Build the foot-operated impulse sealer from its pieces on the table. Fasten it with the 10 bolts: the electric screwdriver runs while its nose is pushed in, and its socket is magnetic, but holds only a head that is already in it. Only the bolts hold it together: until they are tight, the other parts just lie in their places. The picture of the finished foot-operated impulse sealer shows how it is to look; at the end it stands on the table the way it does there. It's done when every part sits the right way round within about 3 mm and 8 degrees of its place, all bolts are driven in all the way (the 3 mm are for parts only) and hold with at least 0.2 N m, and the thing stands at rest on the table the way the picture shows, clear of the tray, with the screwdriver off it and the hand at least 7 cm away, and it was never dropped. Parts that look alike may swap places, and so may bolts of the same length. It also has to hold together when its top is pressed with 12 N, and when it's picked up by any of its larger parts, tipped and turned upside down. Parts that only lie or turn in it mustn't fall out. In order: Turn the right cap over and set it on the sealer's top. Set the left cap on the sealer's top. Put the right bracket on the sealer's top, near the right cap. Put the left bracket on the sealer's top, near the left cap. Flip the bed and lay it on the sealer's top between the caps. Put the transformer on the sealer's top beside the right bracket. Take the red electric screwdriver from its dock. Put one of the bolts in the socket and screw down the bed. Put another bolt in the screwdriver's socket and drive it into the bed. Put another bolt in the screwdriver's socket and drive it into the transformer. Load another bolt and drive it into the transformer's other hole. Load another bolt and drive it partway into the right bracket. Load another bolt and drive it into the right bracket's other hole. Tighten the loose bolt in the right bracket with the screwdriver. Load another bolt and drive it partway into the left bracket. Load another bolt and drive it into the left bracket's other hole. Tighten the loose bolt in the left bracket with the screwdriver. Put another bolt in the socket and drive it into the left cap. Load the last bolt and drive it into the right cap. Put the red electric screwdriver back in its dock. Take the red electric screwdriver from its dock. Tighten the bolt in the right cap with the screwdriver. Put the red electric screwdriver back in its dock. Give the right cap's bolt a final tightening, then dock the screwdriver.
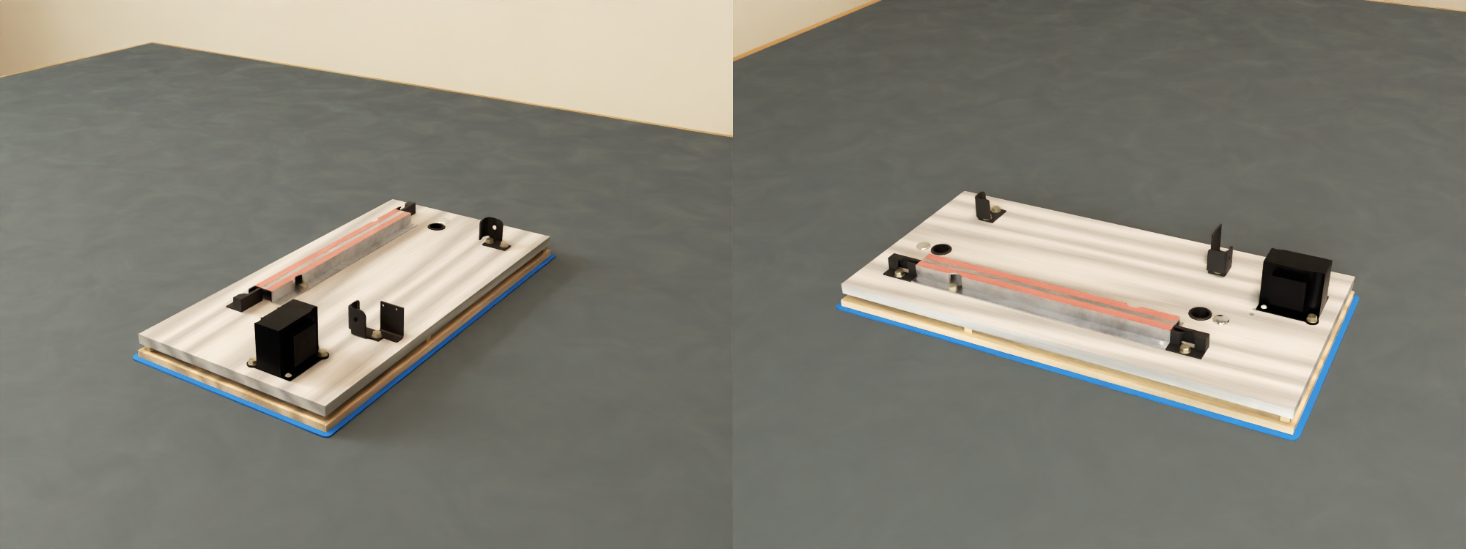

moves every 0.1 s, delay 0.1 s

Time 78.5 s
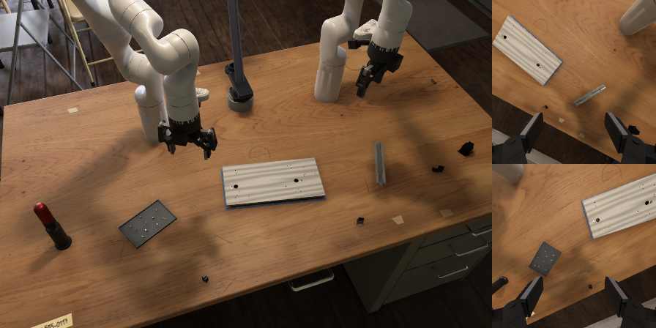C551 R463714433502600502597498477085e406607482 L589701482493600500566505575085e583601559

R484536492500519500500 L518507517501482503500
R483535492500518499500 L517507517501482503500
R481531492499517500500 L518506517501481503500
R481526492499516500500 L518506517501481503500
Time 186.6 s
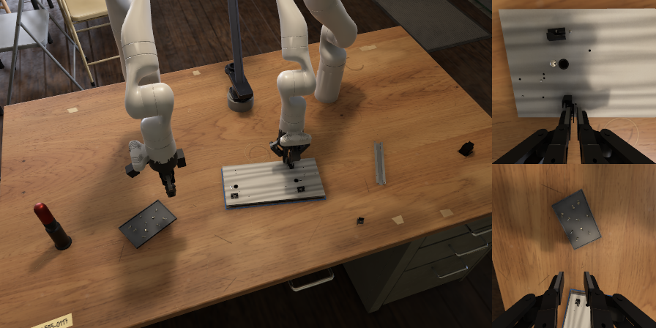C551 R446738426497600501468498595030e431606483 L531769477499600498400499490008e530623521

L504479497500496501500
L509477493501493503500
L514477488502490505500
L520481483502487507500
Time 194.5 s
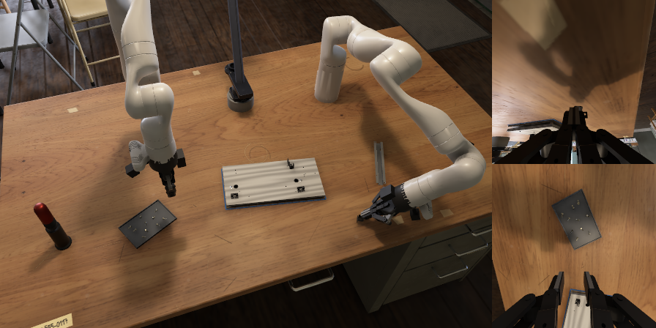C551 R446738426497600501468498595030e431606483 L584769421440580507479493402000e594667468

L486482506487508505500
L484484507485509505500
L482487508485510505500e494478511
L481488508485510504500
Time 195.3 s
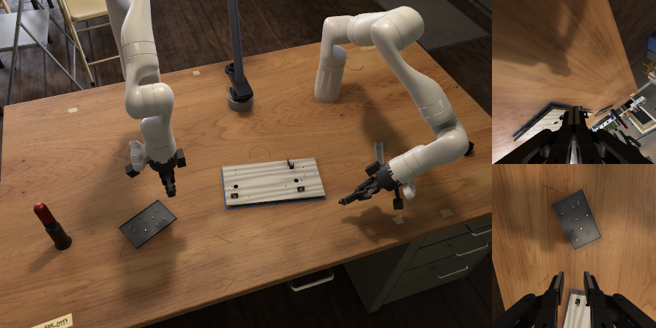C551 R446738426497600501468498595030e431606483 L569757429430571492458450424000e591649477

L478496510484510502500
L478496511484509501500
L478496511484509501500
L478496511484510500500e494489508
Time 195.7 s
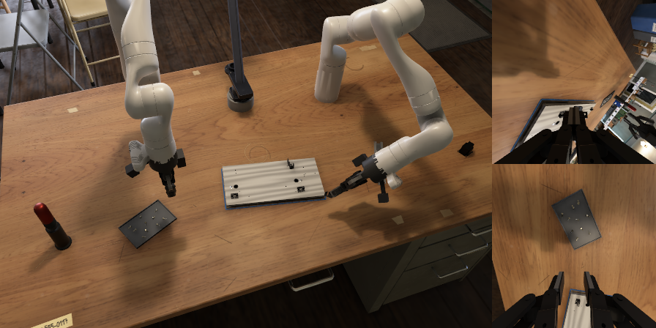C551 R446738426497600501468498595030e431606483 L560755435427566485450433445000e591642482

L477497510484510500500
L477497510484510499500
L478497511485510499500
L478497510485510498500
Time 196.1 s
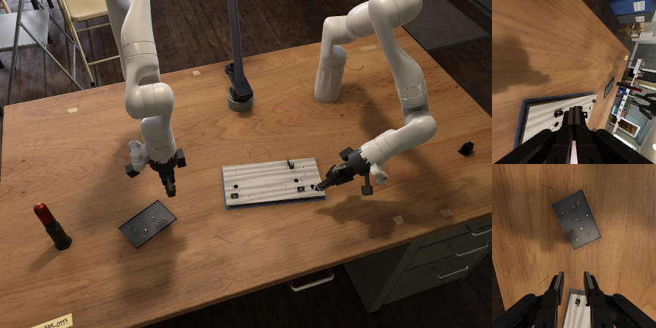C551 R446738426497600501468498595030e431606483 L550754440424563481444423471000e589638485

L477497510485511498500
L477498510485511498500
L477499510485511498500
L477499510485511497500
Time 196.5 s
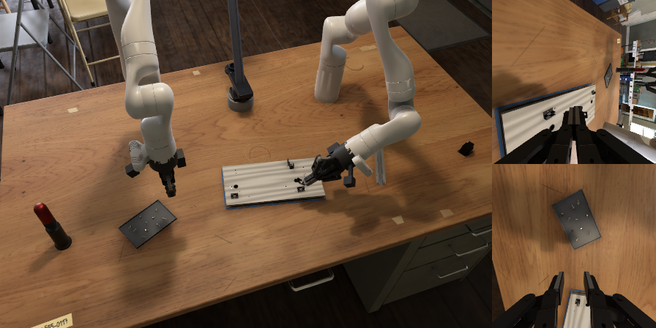C551 R446738426497600501468498595030e431606483 L541754445423560480439421498000e587635488

L477499509485511497500
L477500509486512497500
L477500509486512497500
L477500510486512497500e488497502
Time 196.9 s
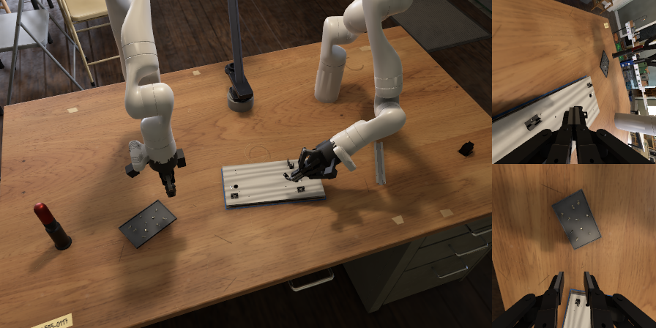C551 R446738426497600501468498595030e431606483 L532754450422559481438426526000e584633489

L477500510486512497500
L478501510486512497500
L477502510486512497500
L477502510486512497500
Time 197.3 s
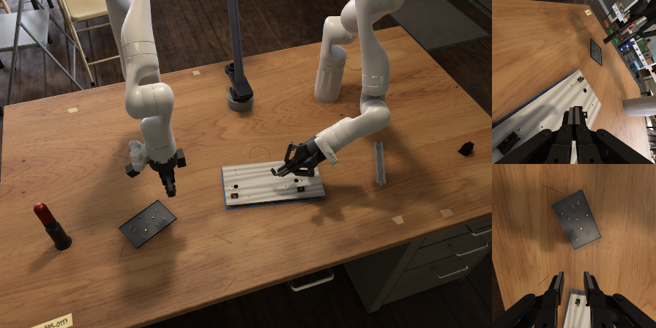C551 R446738426497600501468498595030e431606483 L522755455421558483442437552000e580632490

L476502510486512497500
L477502509486512497500
L477503510487512497500
L478504510487512497500
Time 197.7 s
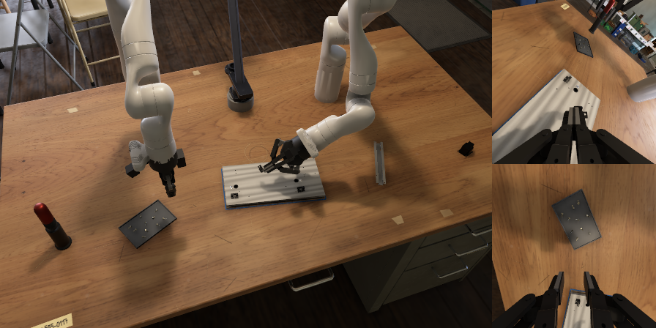C551 R446738426497600501468498595030e431606483 L513757459420558485452452573000e575631490

L477505510486513497500
L479506508486513497500
L478506508487513498500
L478507508487512498500
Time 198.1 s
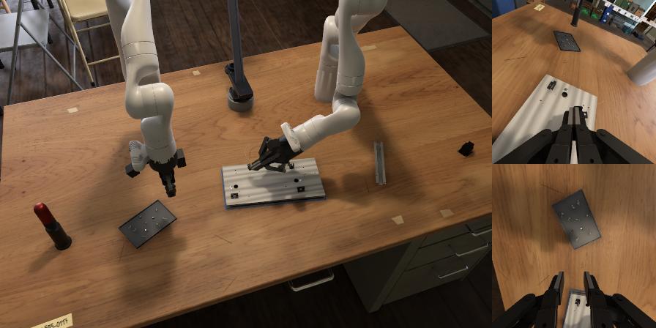C551 R446738426497600501468498595030e431606483 L504759463420558489466471589000e570632490

L479510509486512497500
L482512508486512497500
L485512506488510498500
L490511504490508499500
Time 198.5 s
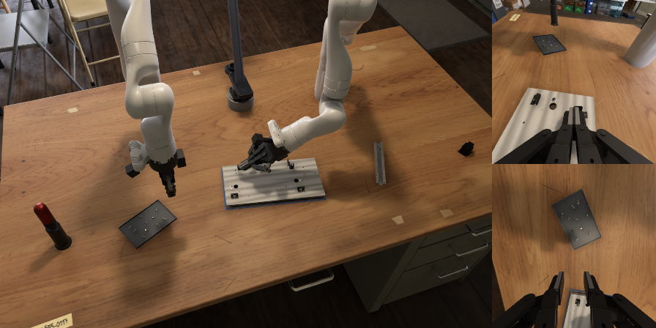C551 R446738426497600501468498595030e431606483 L496764466420559491483491598000e564635488

L493509503493506499500
L496506501496504499500
L498504500498502499500
hold
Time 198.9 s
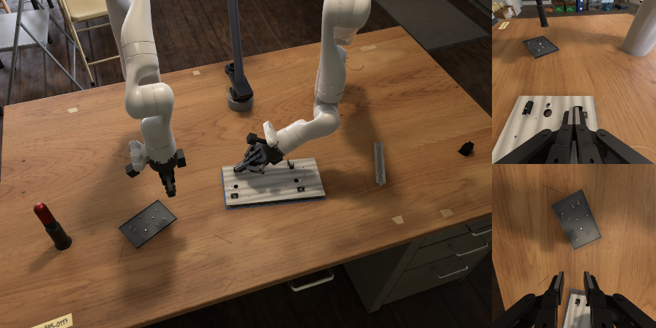C551 R446738426497600501468498595030e431606483 L493768467420560492491500600000e560639486

hold
hold
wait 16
L501501499501500499500
L501502499502500499500
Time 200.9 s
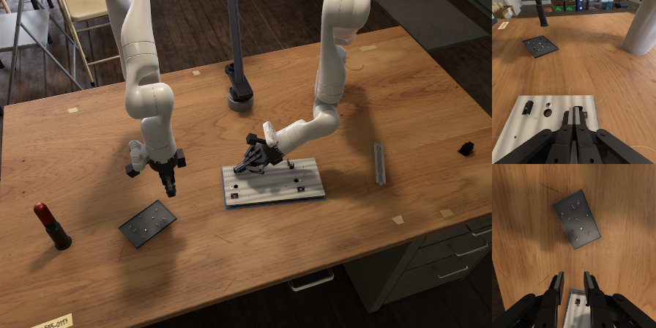C551 R446738426497600501468498595030e431606483 L493768467420560492491500600000e560639486

L500502499
L500503500
L500503501
L500503501
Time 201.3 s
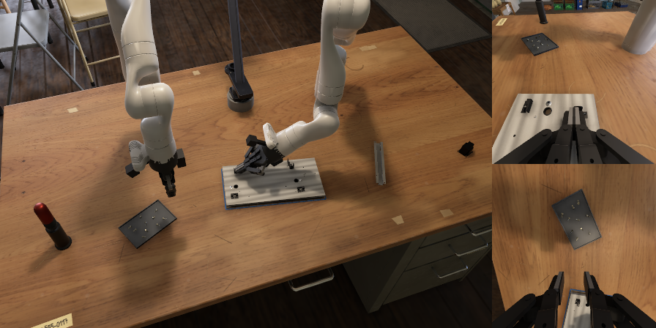C551 R446738426497600501468498595030e431606483 L494769466421561494491499600000e560639485

L500503500
L500503500
hold
L500503500
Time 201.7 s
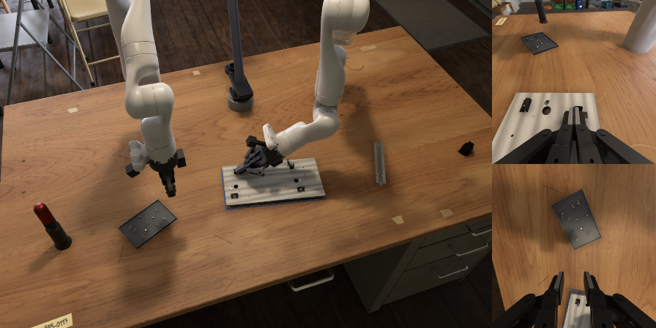C551 R446738426497600501468498595030e431606483 L494770467421560493491499600000e560640485

L500504500
L500505500
L500500500
hold
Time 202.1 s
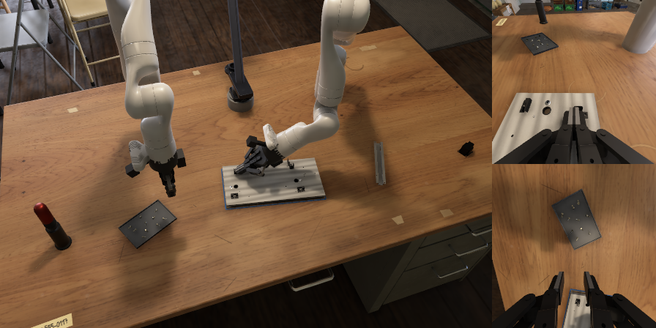C551 R446738426497600501468498595030e431606483 L494770467420560493491499600000e560640484

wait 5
L500500500500500500514
L500500500500500500503
hold
hold
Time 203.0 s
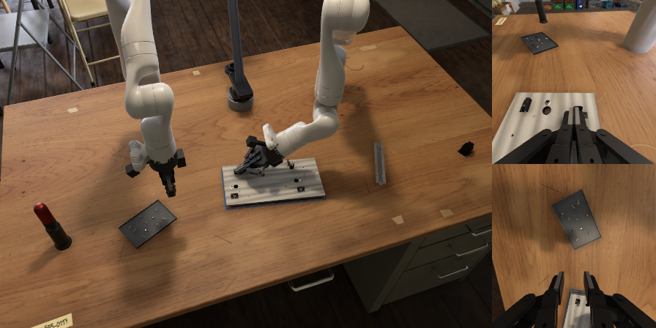C551 R446738426497600501468498595030e431606483 L494770467421561493491499600001e560640485

hold
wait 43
L501499500
L502498501
L506495501
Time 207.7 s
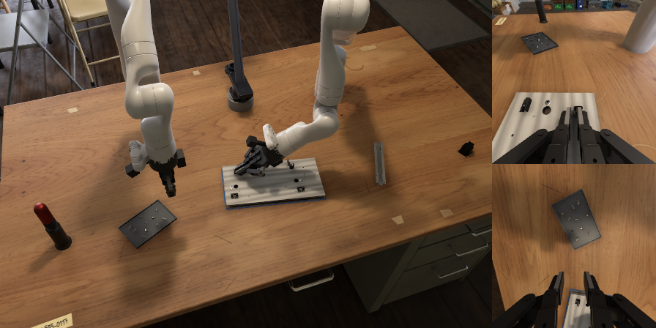C551 R446738426497600501468498595030e431606483 L494770467421561494491499600008e560640485

L509492502501500499500
L516486502502498498500
L522482504504497497500
L530481504506495496500
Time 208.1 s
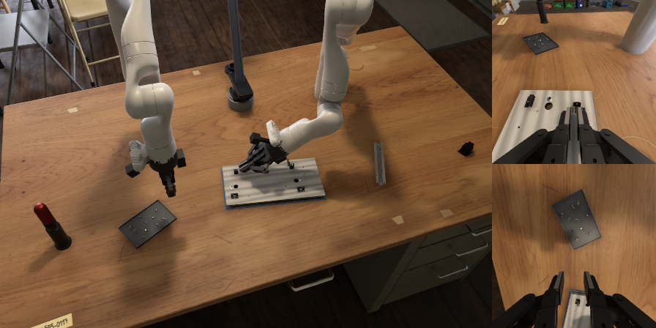C551 R446738426497600501468498595030e431606483 L498767468422562494490497599008e562636488

L534482505509494494500e508474526
L539486506510492492500e503476527
L541489506511491492524
L544492508512490491500
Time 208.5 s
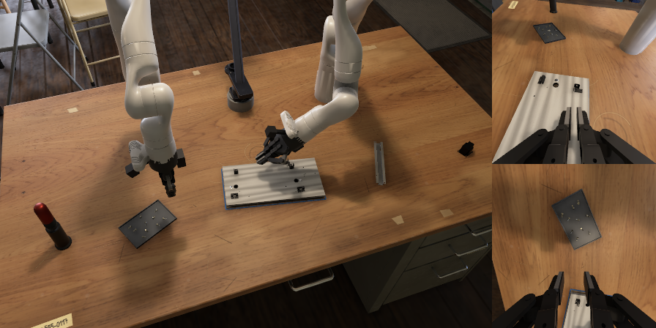C551 R446738426497600501468498595030e431606483 L512759469428569493479488597008e567625498

L547493508511489490537
L548495509511488490500e501485521
L548498509511488490500
L547499510510488490500
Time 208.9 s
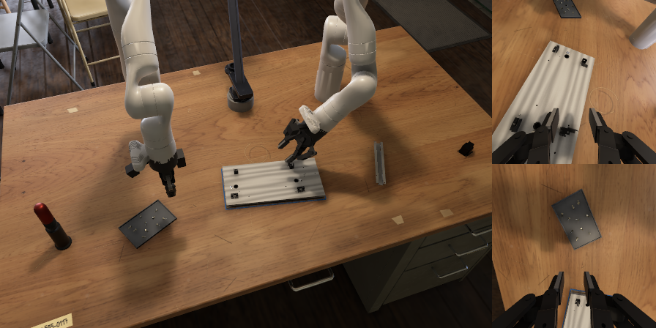C551 R446738426497600501468498595030e431606483 L532755473439579494461477589045e569618508

L547499509510488490500
L547500508509487490500
L548502508509487489500e495496507
L547503509508486489500
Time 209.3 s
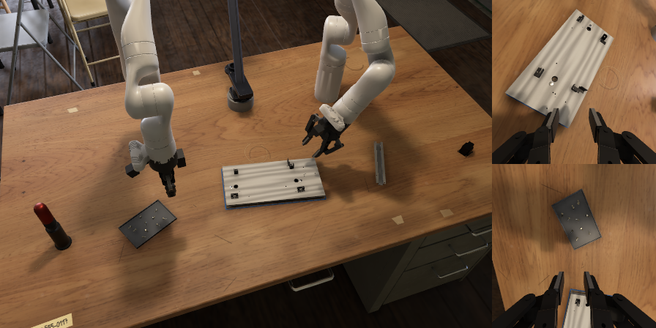C551 R446738426497600501468498595030e431606483 L552754477451587495442472576045e571614514

L546504509508486489500
L546506509507486489500
L548507509506486489500e495503495
L548508510506486489500
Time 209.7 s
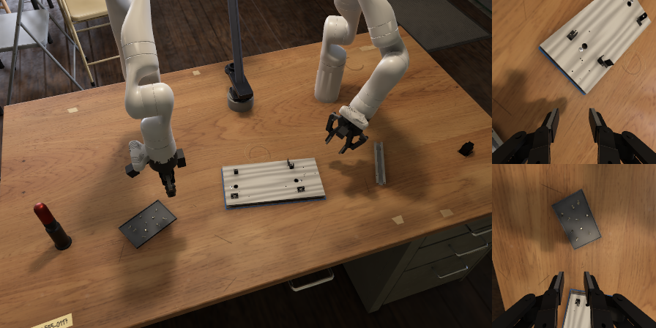C551 R446738426497600501468498595030e431606483 L572756481466594496423475559045e570613516

L547509510506486489500
L546511508505485489500
L544512508504485490500
L539514508503487490500e497511483
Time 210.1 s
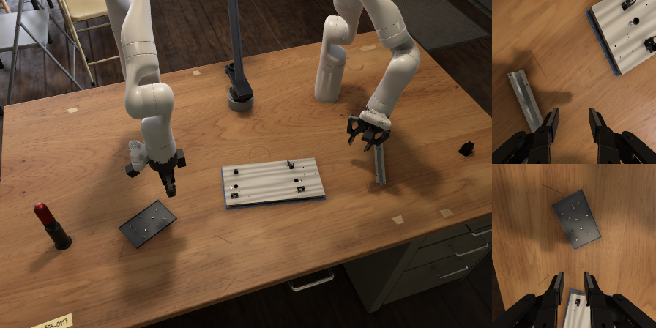C551 R446738426497600501468498595030e431606483 L592759484481598497409484539045e569615512

L533515507502489491500
L526514505502491492500
L520512504501492494500
L513510502501494496500
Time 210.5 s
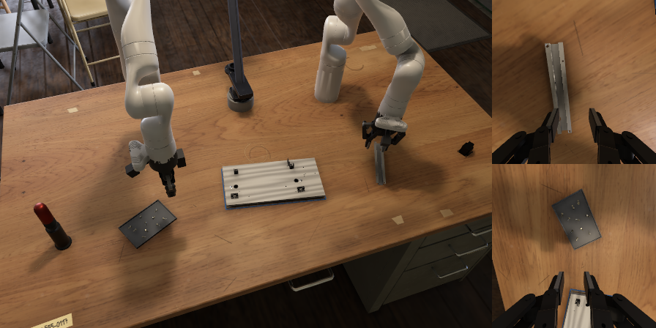C551 R446738426497600501468498595030e431606483 L606765487494600498403495523045e569620505

L509507502501497497500
L505504501500499498500
hold
hold
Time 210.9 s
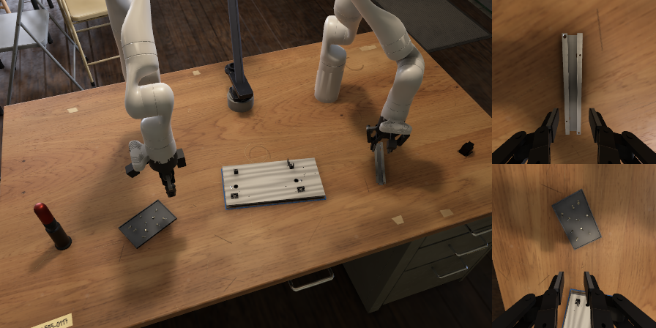C551 R446738426497600501468498595030e431606483 L610768488498600499401499517045e569622502

hold
hold
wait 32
L501502499
L501505499
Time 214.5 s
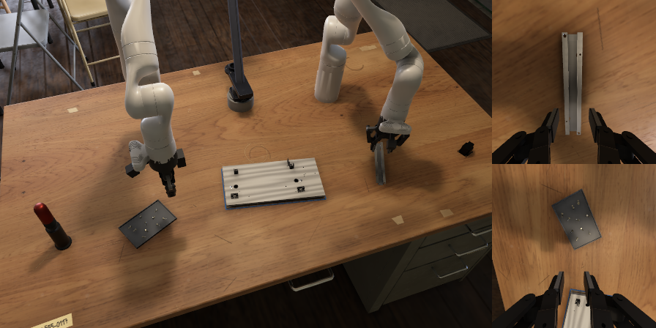C551 R446738426497600501468498595030e431606483 L610768488499600499401499517045e569622502

L501508500499500500500
L500510500
L500511500
L500511500e502506492
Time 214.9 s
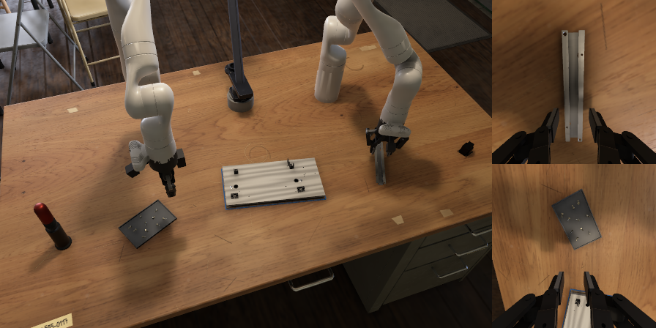C551 R446738426497600501468498595030e431606483 L611772487499600498401499517045e571624499

L500509500
L500506500
L500503500
L500502500
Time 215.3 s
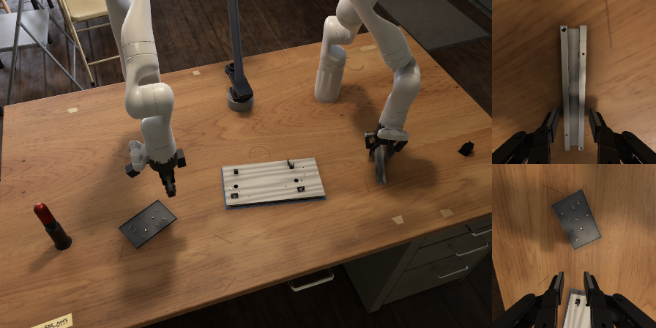C551 R446738426497600501468498595030e431606483 L611776487499600498401499517045e573626496

hold
L500500500500500499500
hold
hold
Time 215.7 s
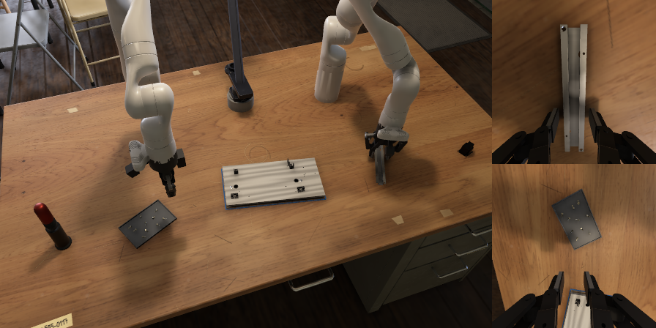C551 R446738426497600501468498595030e431606483 L611776487499600498401500517045e573626496

hold
L500500500500500500478
hold
hold
hold
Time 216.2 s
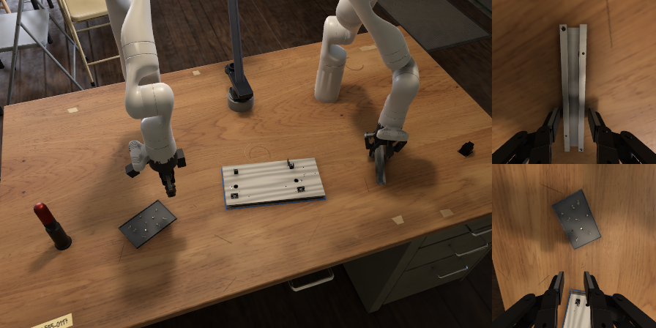C551 R446738426497600501468498595030e431606483 L611776487499600498401500517033e573626496

hold
hold
L500500500500500500492
hold
hold
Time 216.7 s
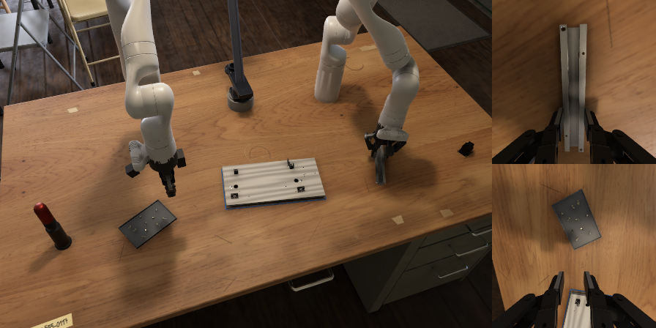C551 R446738426497600501468498595030e431606483 L611776487500600498401500517029e572626496

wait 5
R501497500501501499500 L500498500
R503494501501502497500 L500496500499500501500
R506490501502503493500 L498491498499500502500
R510487501504505490500 L496485497499501505500
R515484500505507488500 L492478494497502508500
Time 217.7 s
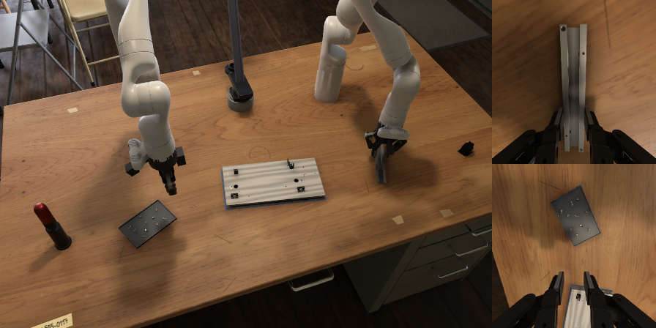C551 R447736427502600503470498595030e429606484 L610774487498600497401499517029e573625498

R519485500506507486500 L488474492496502512500
R522488501507508484500 L481473488495503515500
R524491501508508484500 L477475487494504517500
R526493502509508484500 L473477484493504518500e519495509
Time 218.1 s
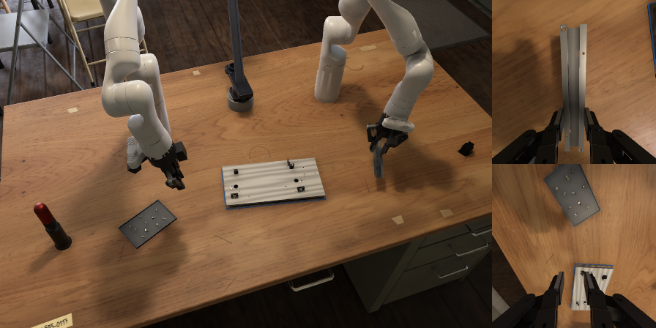C551 R455730427522597509480495598030e426606483 L605764484482598492403484521029e578619506

R527495501509508484500 L470479483493504518500
R527497501509507485500 L467480482493504518500
R528498501510507485500 L468482481492503518500
R528499502510507485500 L468484480492503518500
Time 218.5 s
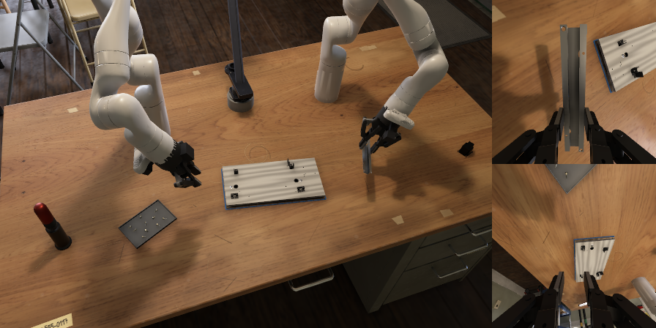C551 R467727427544588517489487599030e423608476 L592754477458590485412463529029e585617509

R528499502510507485500 L469486481492503518500
R529499503511506485500 L468487481491503518500e518512486
R529500503511506485500 L467489482491502518500
R529501502511506485500 L466489481491502518500
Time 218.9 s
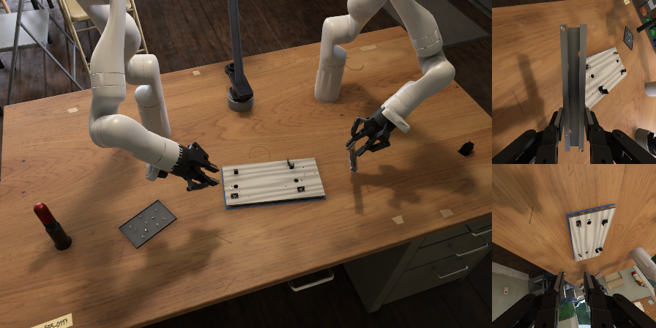C551 R479726428563574524494474596030e421613466 L578747469436574479425446538029e592620505

R529501502512506485500 L465488481491502518500
R529502503512505485500 L464488481491502518500
R528502503512504486500 L465489481491502517500
R528503503513504486500 L465491481491502517500e513526476
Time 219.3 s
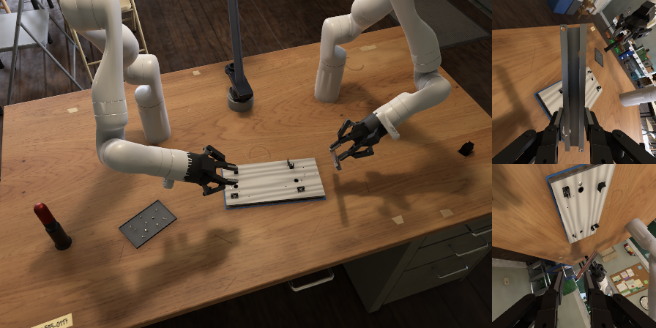C551 R492726429579555528495460591030e419620454 L562742461419553473441434547029e599627499

R529503504513504486500 L465492482491501517500
R529504504513503486500 L464494482491501518500
R529504504513503486500 L465495482491501517500
R528504505513503486500 L467497484491500516500
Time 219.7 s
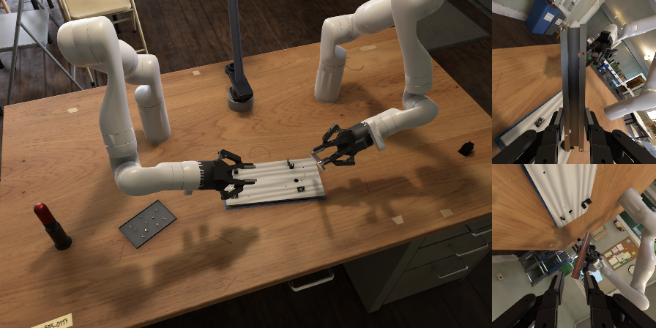C551 R504727430589532532490445583030e418632439 L547737453409528471460429558029e604638489

R527502506512502487500 L469496486492500515500
R523503505510501489500 L475497489494500512500
R519503505509501491500 L480498491495500509500e498523484
R513502504507501494500 L487500493497499506500
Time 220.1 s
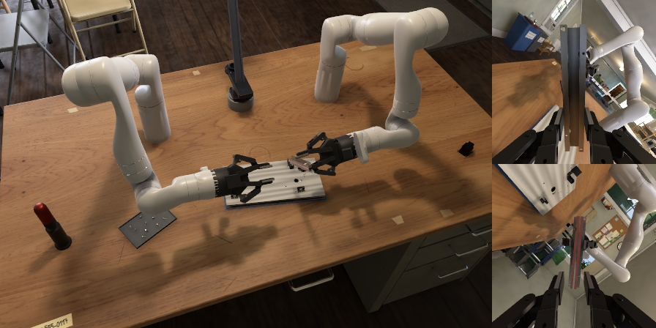C551 R516728432594509534480435573030e418648427 L534735447405505470476429566029e607651480

R508501503504500496500 L490501496498500504500
R504500501
L498500500
hold
